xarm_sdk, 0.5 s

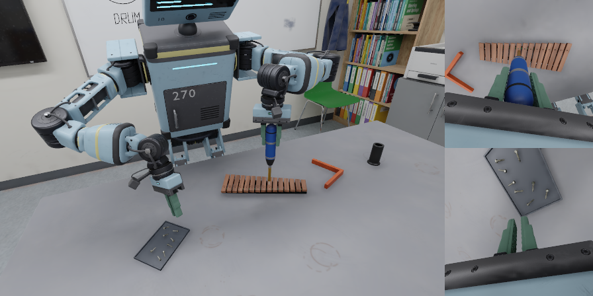R 505 -183 78, 33 11 -94, -84 -43 -34, 10. L 455 158 218, -1 0 -100, -57 -82 0, 34. Base. Camera 1058 -186 585, -84 25 -49, 32 95 -7
right.set_servo_cartesian([504.9, -182.6, 78.5, -160.1, -2.7, -64.1])
right.set_gripper_position(74)
left.set_servo_cartesian([454.8, 158.5, 217.7, 179.9, 0.3, -34.6])
left.set_gripper_position(262)
base.move(0.0, 0.0, 0.0)

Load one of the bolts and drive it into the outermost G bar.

right.set_servo_cartesian([510.5, -220.5, 38.7, -180.2, -0.3, -78.1])
right.set_gripper_position(75)
left.set_servo_cartesian([454.8, 158.3, 219.0, 179.9, 0.3, -34.7])
left.set_gripper_position(153)
base.move(-0.1, 0.0, 0.0)
